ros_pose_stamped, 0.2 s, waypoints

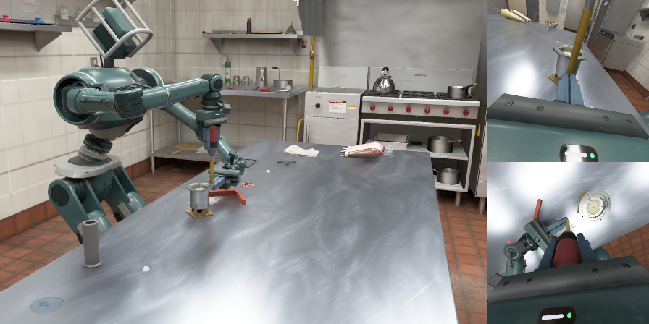R 485 -98 220, 0 -1 -100, -34 -94 1, 36. L 486 -89 72, -8 -99 -12, -100 8 1, 2. Base. Camera 1100 -1589 553, -31 92 -24, 95 32 1
right_pose: {position: {x: 0.4851, y: -0.0978, z: 0.2205}, orientation: {x: 0.985, y: -0.173, z: 0.003, w: 0.003}}
right_gripper: {position: 0.0356}
left_pose: {position: {x: 0.4861, y: -0.0890, z: 0.0715}, orientation: {x: 0.510, y: -0.548, z: 0.449, w: 0.488}}
left_gripper: {position: 0.0021}
base: {forward: 0.0000, left: 0.0000, turn_left: 0.000}

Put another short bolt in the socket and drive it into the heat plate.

right_pose: {position: {x: 0.4851, y: -0.0979, z: 0.2171}, orientation: {x: 0.985, y: -0.173, z: 0.002, w: 0.002}}
right_gripper: {position: 0.0000}
left_pose: {position: {x: 0.4861, y: -0.0892, z: 0.0725}, orientation: {x: 0.509, y: -0.547, z: 0.450, w: 0.489}}
left_gripper: {position: 0.0034}
